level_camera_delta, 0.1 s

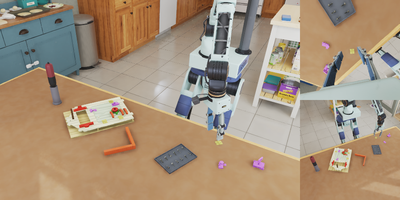R 269 689 838, 10 99 3, -38 1 93, 58. Base. Camera 773, 0 54 84, 100 0 0

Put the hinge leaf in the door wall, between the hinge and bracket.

R500508502504506486475 B500500500
